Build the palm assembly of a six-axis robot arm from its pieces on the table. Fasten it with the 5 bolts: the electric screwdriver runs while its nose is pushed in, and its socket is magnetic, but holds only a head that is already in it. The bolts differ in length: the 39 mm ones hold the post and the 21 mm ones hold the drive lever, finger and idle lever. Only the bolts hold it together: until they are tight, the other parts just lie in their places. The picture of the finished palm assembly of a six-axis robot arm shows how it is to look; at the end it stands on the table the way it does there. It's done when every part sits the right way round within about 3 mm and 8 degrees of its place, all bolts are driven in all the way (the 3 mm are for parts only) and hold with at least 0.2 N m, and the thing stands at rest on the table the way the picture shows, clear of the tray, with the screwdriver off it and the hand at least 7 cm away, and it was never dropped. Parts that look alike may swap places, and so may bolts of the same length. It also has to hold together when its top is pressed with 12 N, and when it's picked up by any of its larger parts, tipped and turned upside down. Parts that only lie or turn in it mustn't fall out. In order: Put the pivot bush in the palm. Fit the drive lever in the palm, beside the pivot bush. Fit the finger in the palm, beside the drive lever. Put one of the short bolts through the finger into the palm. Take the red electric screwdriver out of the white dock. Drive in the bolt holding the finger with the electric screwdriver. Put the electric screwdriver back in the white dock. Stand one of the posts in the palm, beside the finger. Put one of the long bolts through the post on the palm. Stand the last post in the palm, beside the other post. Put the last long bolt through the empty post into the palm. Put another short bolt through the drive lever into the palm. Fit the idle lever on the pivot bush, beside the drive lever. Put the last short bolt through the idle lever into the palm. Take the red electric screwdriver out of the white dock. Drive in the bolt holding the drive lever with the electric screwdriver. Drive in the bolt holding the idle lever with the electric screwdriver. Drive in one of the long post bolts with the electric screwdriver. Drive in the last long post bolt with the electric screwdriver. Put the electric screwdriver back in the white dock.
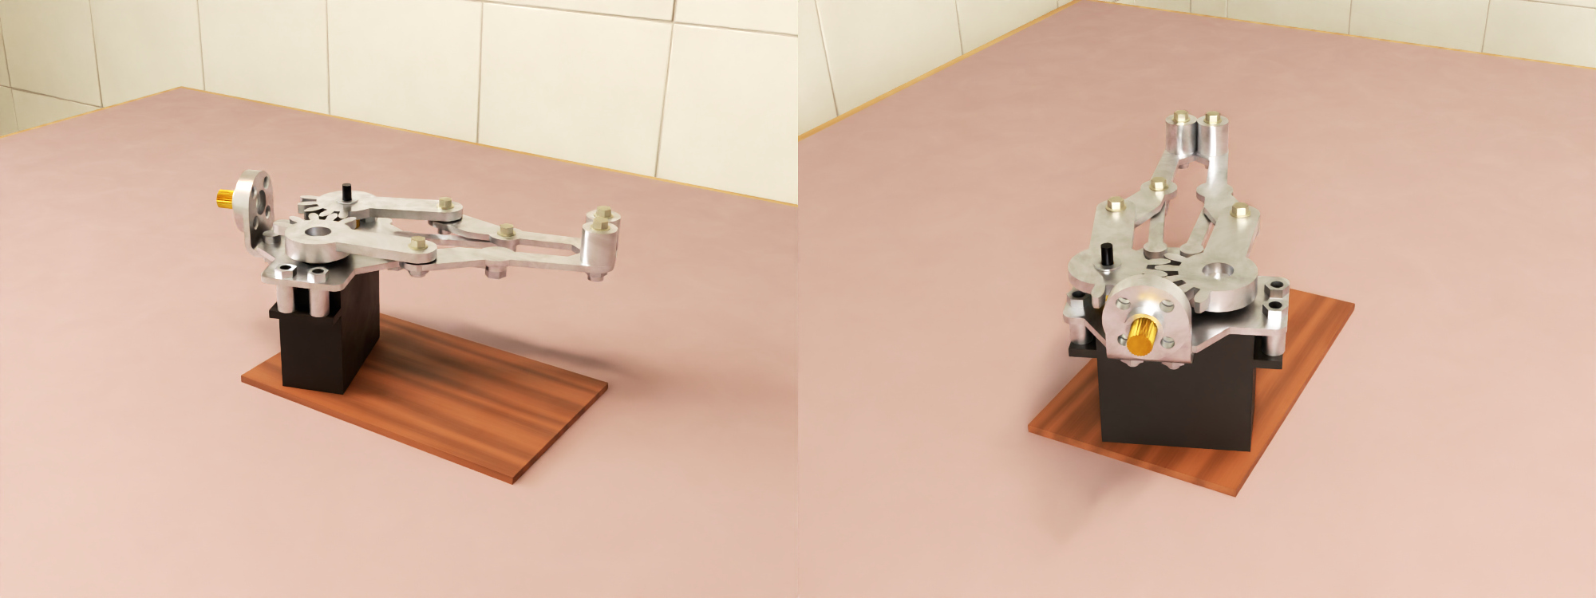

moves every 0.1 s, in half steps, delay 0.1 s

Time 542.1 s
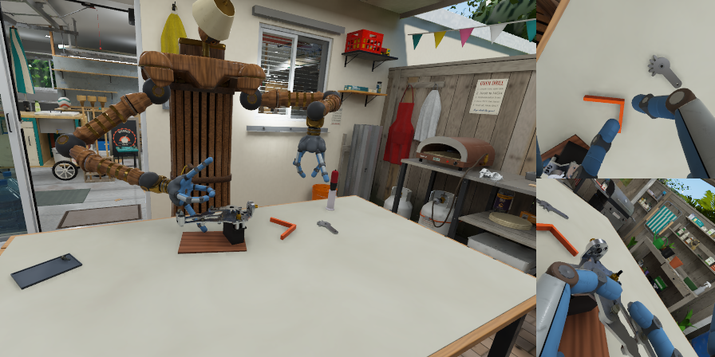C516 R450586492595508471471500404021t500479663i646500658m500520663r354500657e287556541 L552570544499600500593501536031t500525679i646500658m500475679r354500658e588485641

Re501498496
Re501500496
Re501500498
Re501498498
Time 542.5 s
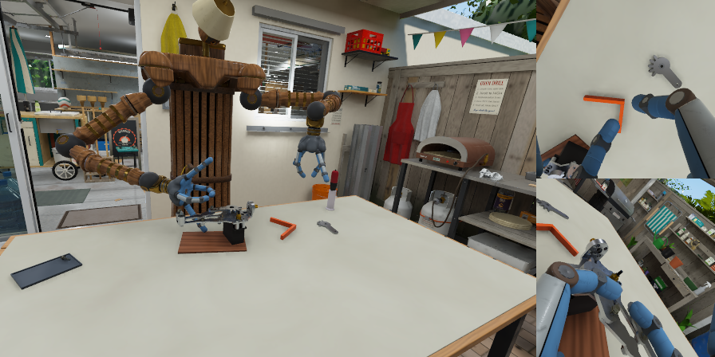C516 R450586492595508471471500404021t500479663i646500658m500520663r354500657e287556541 L552570544499600500593501536031t500525679i646500658m500475679r354500658e588485641

Re501498496
Re501500496
Re501500496
Re501500496
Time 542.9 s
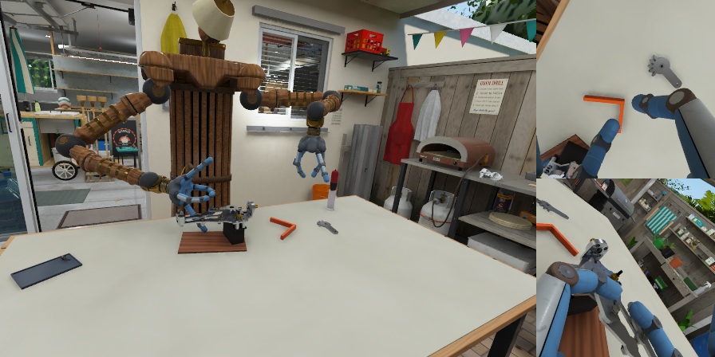C516 R450586492595508471471500404021t500479663i646500658m500520663r354500657e287556541 L552570544499600500593501536031t500525679i646500658m500475679r354500658e588485641

Re501500498
Re501498498
Re501498496
Re501500496
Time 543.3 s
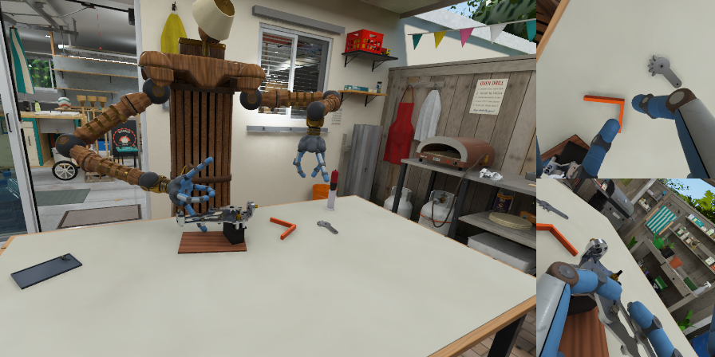C516 R450586492595508471471500404021t500479663i646500658m500520663r354500657e287556541 L552570544499600500593501536031t500525679i646500658m500475679r354500658e588484641

Re501500498
Re501498498
Re501498496
Re501500496
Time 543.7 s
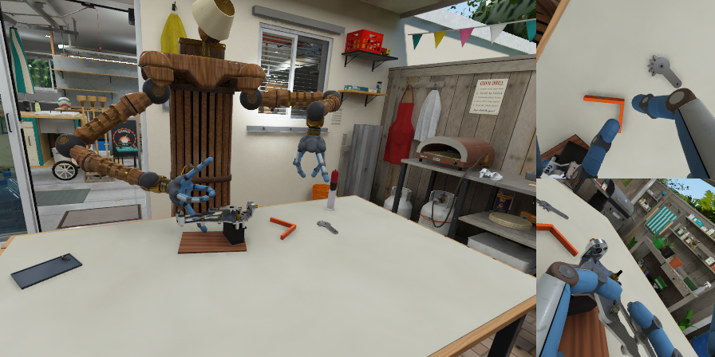C516 R450586492595508471471500404021t500479663i646500658m500520663r354500657e287556541 L552570544499600500593501536031t500525679i646500658m500475679r354500658e588484641

Re501500496
Re501498496
Re501498498
Re501500498 Lt500502501m500498501
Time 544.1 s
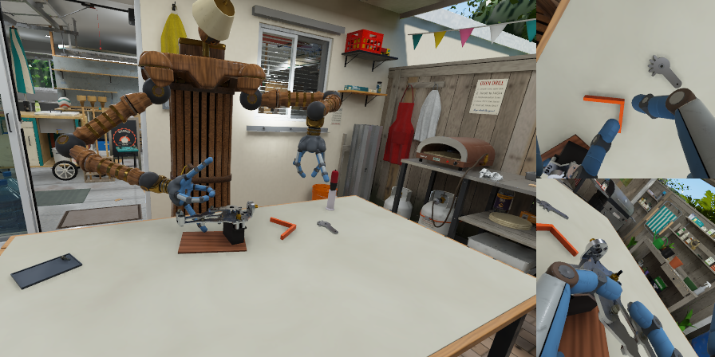C516 R450586492595508471471500404021t500479663i646500658m500520663r354500657e287556541 L552570544499600500593501536031t500525679i646500658m500475679r354500658e588485641

Re501500496 Lt500517506m500483505
Re501500496 Lt500543508m500455508
Re501498498 Lt500564503m500432502
Re501498498 Lt500560496m500436495
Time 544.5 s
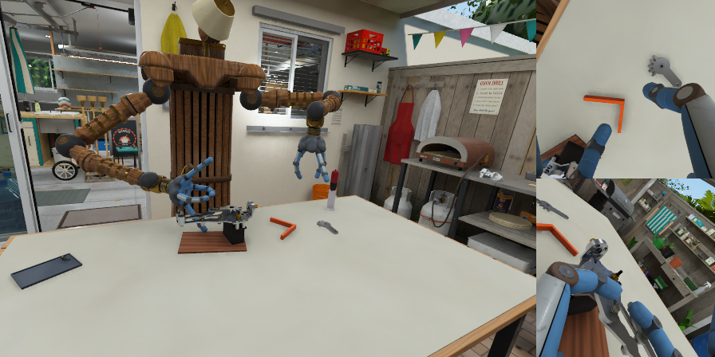C516 R450586492595508471471500404021t500479663i646500658m500520663r354500657e287556541 L552570544499600500593501536091t500556687i646500658m500446687r354500658e588485641

Re501498496 Lt500541492m500457491
Re501500496 Lt500520494
Re501500496 Lt500508497m500492497
Re501500498 Lt500503499
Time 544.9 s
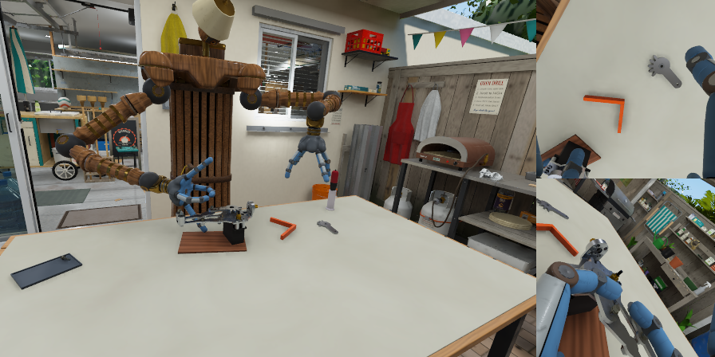C516 R450586492595508471471500404021t500479663i646500658m500520663r354500657e287556541 L552570544499600500593501536196t500608679i646500658m500392679r354500658e588485641

Re501500498
Re501498496
Re501498496 Lt500499500
R498496500t500502500m500498500e501498496 Lt500496500m500503500
R489490497498502500500t500501499m500498499r501500501e494494500 L499492502t500491500m500508500
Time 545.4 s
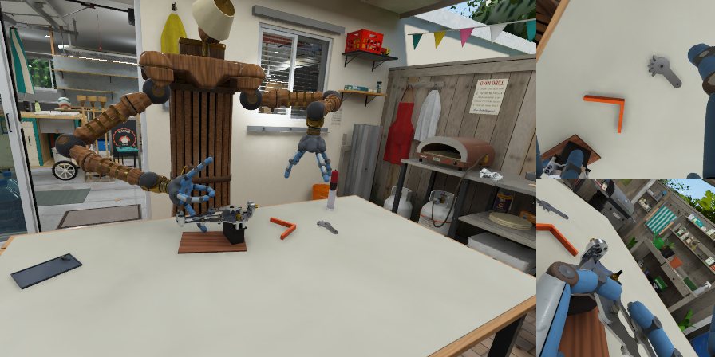C516 R450586492595508471471500404021t500479663i646500658m500520663r354500657e287556541 L552570544499600500593501536196t500610679i646500658m500390679r354500658e588484641

R480482495t500504497i498500502m500494496r504500504 L499484502t500488500m500512500
R481488497495502505500t500507496i494500505m500489493r507500506e496534559 L500484500t500490500m500512500
R484494496492506508500t500508495i492500507m500488492r508500506 L502490500t500493500m500512500
R486494495490508509500t500505497i492500506r508500506 L502494501t500495500m500512500
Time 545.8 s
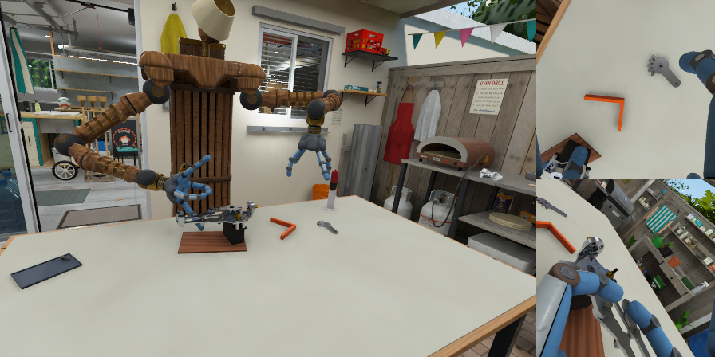C516 R448584491595509470470498405011t500484660i644500660m500514659r357500661e285558547 L552568544499600500593501536175t500597679i646500658m500403679r354500658e588483641

R488494495490506509500t500495504i505500495m500508506r493500494e531560581 L502494501t500495500m500512500
R488500493492506508500 L503494497t500494500m500512500
R488500493492508508500m500509507e522532548 L503494495t500492500m500512500
R484498494488508511500 L503498497t500492500m500512500
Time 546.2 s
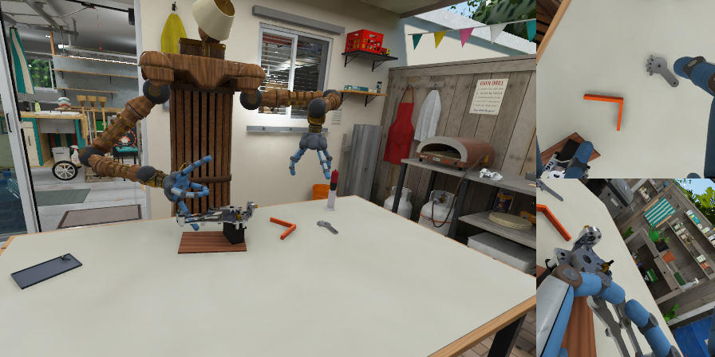C516 R445584489592513464465488407011t500484661i643500660m500514660r357500660e291574569 L554567544499600500593501536153t500590679i646500658m500418679r354500658e588483641

R480498493484510517500t500500501e521526544 L508508498t500492500m500512500
R480498493481512521500e509512527 L510514498t500492500m500512500
R480498493481514521500e498498507 L511516495t500491500m500512500
R477498491480514526500e492494500 L515522492t500491500m500512500
